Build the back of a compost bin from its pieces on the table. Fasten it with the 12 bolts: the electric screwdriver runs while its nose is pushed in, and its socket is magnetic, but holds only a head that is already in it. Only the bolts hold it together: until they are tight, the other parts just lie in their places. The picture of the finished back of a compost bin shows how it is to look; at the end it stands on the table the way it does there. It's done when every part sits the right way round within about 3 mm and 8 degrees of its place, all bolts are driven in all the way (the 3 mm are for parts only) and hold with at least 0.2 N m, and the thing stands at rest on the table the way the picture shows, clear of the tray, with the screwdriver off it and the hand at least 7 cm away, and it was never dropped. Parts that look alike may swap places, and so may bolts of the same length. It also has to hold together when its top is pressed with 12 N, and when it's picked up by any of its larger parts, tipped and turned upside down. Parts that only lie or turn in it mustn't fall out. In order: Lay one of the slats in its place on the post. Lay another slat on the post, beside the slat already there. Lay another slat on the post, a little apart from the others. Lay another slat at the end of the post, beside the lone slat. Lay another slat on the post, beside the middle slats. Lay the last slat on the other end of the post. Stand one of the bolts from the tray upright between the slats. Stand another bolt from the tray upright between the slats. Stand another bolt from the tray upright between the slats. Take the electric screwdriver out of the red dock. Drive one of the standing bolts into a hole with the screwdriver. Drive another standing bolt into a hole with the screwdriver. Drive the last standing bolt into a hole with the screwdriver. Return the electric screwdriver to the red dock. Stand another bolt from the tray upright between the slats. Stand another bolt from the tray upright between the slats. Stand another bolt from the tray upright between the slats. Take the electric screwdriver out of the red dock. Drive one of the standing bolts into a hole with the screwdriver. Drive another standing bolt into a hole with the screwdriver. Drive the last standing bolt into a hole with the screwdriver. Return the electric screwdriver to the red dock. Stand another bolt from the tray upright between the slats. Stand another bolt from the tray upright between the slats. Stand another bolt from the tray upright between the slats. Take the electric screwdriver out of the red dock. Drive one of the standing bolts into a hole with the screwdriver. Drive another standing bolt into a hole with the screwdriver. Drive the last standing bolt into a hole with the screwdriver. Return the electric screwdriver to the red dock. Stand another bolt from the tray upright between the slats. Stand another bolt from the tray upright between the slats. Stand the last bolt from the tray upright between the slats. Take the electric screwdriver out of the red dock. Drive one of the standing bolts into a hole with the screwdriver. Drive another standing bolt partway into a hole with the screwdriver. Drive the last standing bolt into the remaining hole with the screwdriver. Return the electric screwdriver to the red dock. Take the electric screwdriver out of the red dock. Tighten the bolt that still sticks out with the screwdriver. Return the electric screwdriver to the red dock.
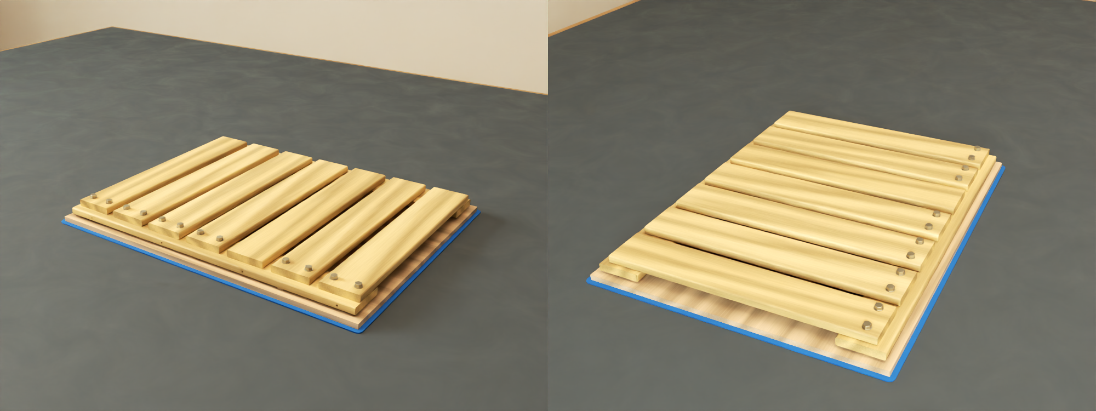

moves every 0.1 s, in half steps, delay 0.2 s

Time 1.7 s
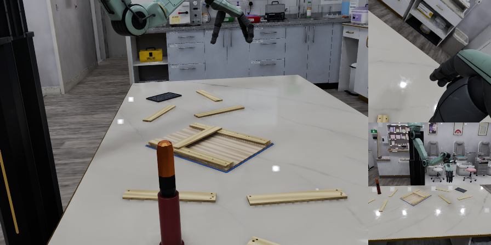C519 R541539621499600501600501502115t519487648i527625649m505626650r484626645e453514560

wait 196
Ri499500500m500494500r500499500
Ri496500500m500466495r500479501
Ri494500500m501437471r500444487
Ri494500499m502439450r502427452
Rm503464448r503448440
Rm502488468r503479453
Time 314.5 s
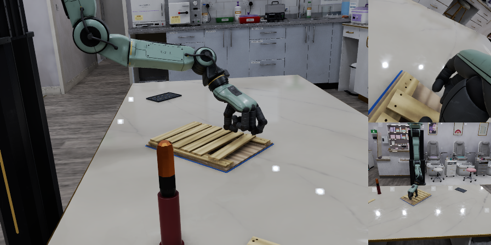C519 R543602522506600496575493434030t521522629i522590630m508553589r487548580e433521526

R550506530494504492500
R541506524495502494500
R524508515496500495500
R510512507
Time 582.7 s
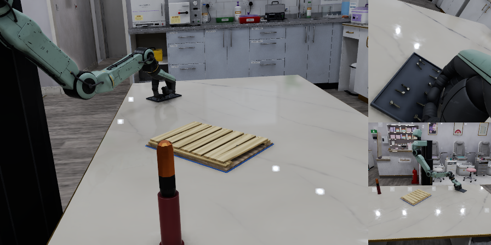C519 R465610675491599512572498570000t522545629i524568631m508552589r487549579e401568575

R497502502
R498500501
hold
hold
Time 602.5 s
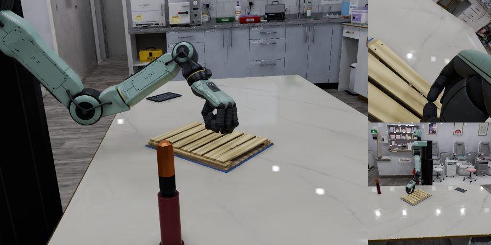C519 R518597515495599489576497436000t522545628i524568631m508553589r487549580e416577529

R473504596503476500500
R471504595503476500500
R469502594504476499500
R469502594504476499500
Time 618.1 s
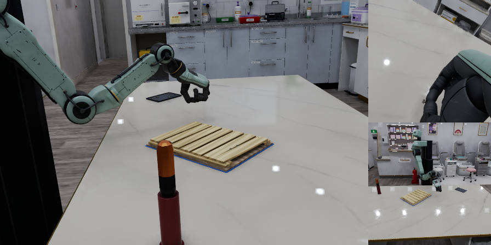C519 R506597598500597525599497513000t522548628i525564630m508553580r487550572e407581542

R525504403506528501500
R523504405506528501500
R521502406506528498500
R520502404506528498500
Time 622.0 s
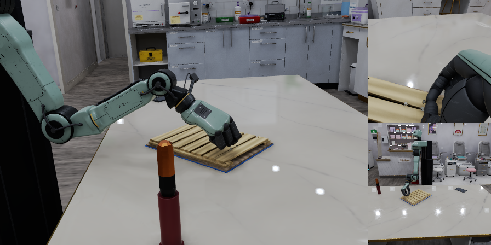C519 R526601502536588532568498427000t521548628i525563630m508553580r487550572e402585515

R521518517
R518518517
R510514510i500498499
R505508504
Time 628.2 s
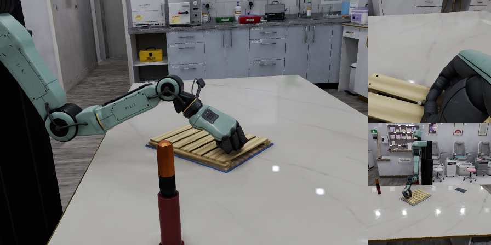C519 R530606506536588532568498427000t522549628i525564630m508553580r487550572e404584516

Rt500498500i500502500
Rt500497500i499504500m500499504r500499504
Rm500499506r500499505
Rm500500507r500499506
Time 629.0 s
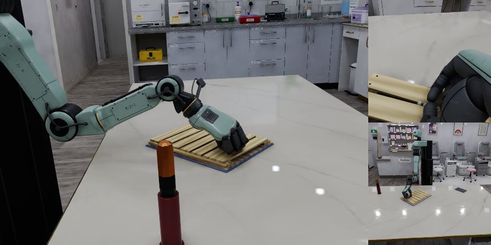C519 R530606506536588532568498427000t522545628i524568630m508552588r487549579e404584516

R489482488
R481478479
R477484477
R481490482
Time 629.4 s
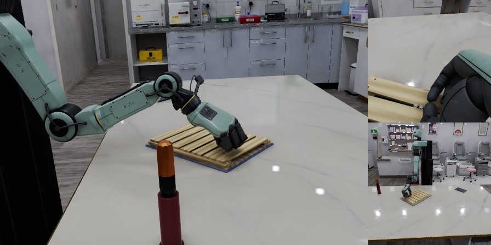C519 R528602503536588532568498427000t522545628i524568630m508552589r487549579e403585515

R490494490
hold
R500500500
hold
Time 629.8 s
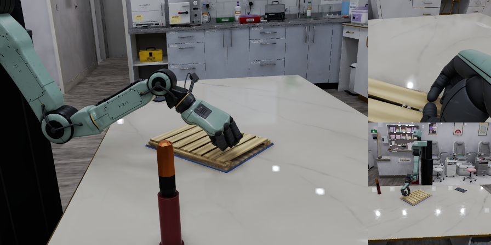C519 R526601501536588532568498427000t522545628i524568630m508552589r487549579e402585514

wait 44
R499488498
R500474500
R500466500
R500468500
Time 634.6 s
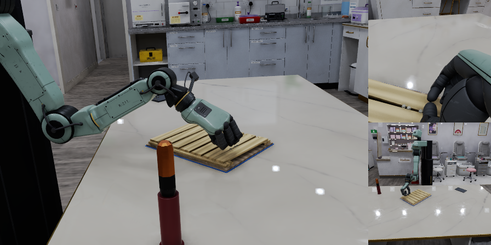C519 R526598501536588532568498427000t522545628i524568630m508552589r487549579e403585514

R500478500
hold
hold
R500500500
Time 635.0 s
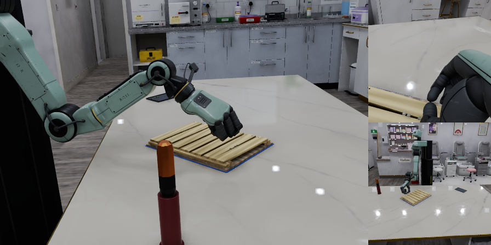C519 R526593501536588532568498427000t522545628i524568630m508552589r487549579e405584514

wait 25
Rt500499502i500501503
Rt501492509i498511512m499502509
Rt500475519i500531520m498513537
Rt499456519i504547516m497545555
Rt500456510i504541506m499561548
Rt499468501i507523499m502552523
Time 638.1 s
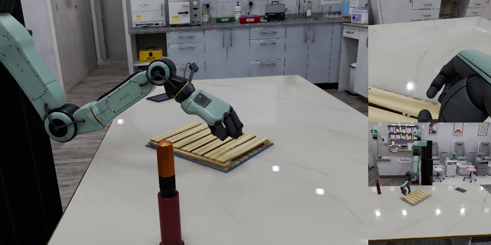C519 R526593501536588532568498427043t522521647i524600651m506565627r487549579e405584514

Rt498483497i504510497m503530503
Rm502517500
hold
hold
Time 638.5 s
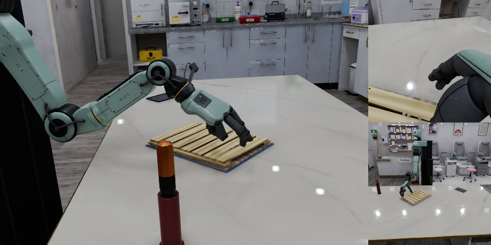C519 R526593501536588532568498427114t520488648i530621650m508620649r487549579e405584514

Rm500501500
hold
R497494492t500508501i501500499m500497499
R490484477498498501500t500510501i501498499m500493499
R483472458496496505500t500512501i501496499m500491500
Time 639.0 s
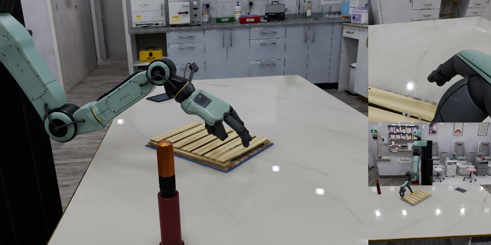C519 R525593500536588532568498427115t520489648i530619651m508625650r487549579e405584514

R476460438493494508500t500510500i500494498m500490500
R474454427492492509500t500511500i500492499m500489500
R474452419490490510500t500511500i500491500m500489500
R473452418491490512500t500511500i500490500m500489500
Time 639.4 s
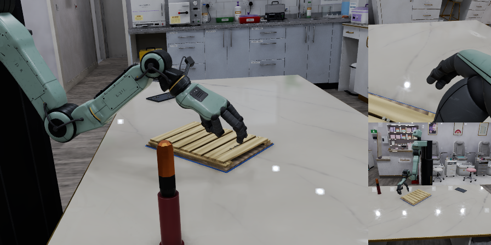C519 R520585488531591529571498430090t520503648i531612650m508613649r487549579e408582508

R473452418491492512500t500511500i500489500m500489500
R473452418490492510500t500504500i500489500m500489500
R471452416490492510500t500503500i500495500m500495500
R470452415490492510500t500502500i500495500m500495500
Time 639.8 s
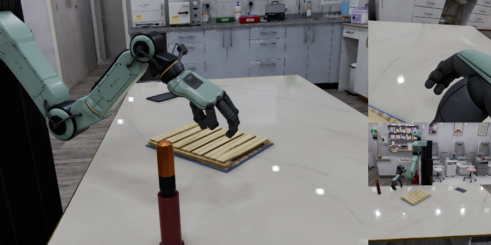C519 R513575469522595524576499435064t520516648i531598650m508599650r487549579e413576498

R469452416489490508500t500503500
R470454417489490508500t500506500i500496500m500496500r500500499
R472454421489492508500t501518498i499490499m500491498r500500497
R472452421489492508500t501525496i499487498m500488497r500500496
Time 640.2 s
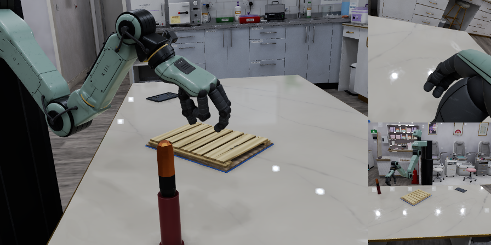C519 R506564450514597518581500441056t520518648i531593650m508594650r487549579e418569486

R469450420489492508500t499496500i500503500m500502500r500500501
R470448417489492508500i501508501m500507502
R471446416489492508500
R471450419489492508500t500493501
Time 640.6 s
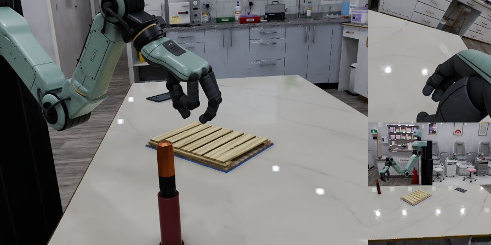C519 R499554432506599510584500446046t519525648i530591650m508591649r487549578e421560474

R471458419490494507500r500500501
R471472419491496504500
R469486420494498502500
R472496431
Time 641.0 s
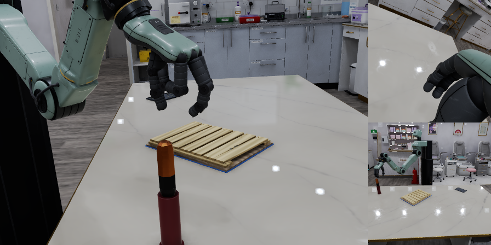C519 R492545413500600503587501451056t519518649i531593650m508593650r487549580e421550462

R480502447
R489502468497500500500
R496502488
hold
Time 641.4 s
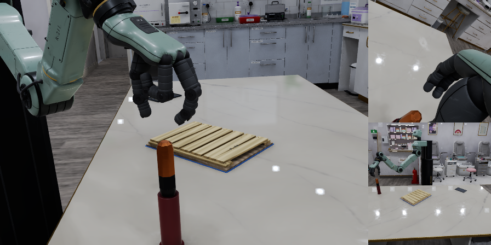C519 R487545401500600502587501451056t519518649i531593650m508593650r487549580e418547456

R500500500500500500500
hold
hold
hold
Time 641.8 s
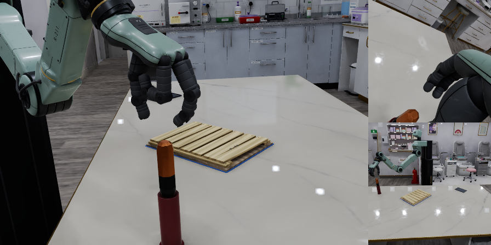C519 R487545401500600502587501451056t519518649i531593650m508593650r487549580e417547456

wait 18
R498502501
R498514501500502500500
R501530502500506500500
R501540502500506500500
R498542501498504501500
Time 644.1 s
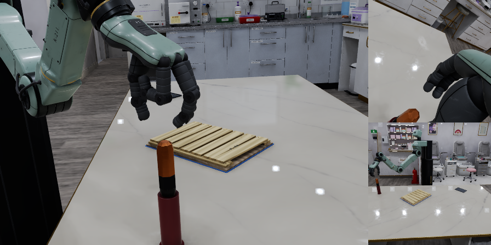C519 R487547401500600502587501450056t519518649i531593650m508593650r487549580e417549457

R498540501500504500500
R498536501
R498538501
R500536500
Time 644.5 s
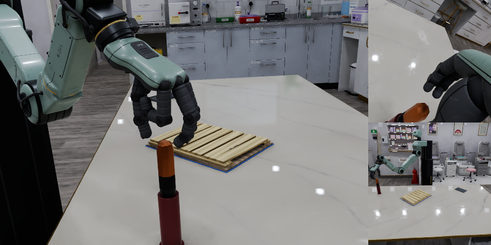C519 R487556401500600502585501447056t519518649i531593650m508593650r487549580e415554460

R500536500
R499536498
R499536498
R499536498
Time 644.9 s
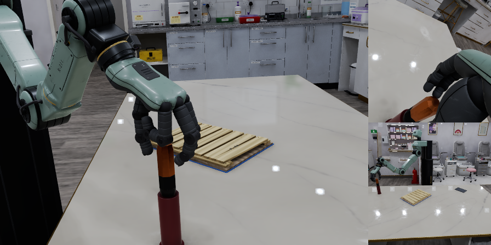C519 R487564401500600502585501447056t519518649i531593650m508593650r487549580e412558463

R500532500
R500528500
R500516500
R500506500
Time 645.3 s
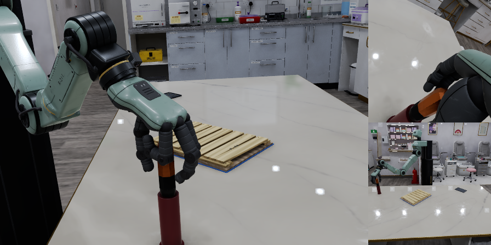C519 R487572401500600502585501447056t519518649i531593650m508593650r487549580e410561465

hold
hold
hold
R498500501
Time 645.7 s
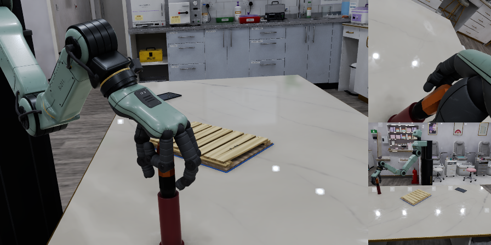C519 R487573401500600502585501447056t519518649i531593650m508593650r487549580e410562465

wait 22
Rt500504500i500497500m500497500
Rt500506500i500495500m500495500
Ri500495500m500495500
Rt500505500i500495500m500495500
Rt500504500i500495500m500495500
Rt500504500i500495500m500495500
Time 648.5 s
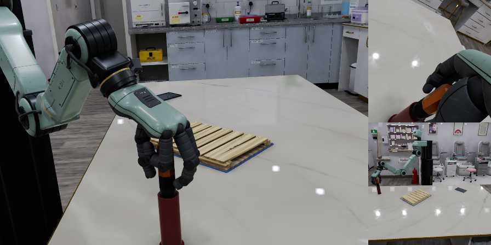C519 R487573401500600502585501447046t519524649i531588650m508588650r487549580e410562465

Rt500505500i500495500m500495500
Rt500505500i500495500m500495500
Rt500505500i500495500m500495500
Rt500505500i500495500m500495500
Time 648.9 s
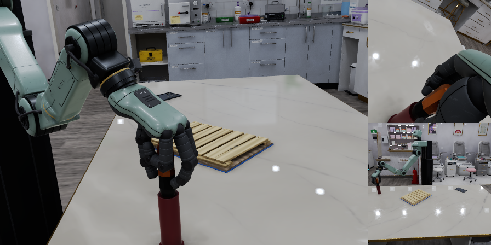C519 R487573401500600502585501447035t520529649i531582650m508582650r487549580e410562465

Rt500505500i500495500m500495500
Rt500505500i500495500m500501500
Rt500500499i500495500
Rt501512496i499494498m500493497r500500499
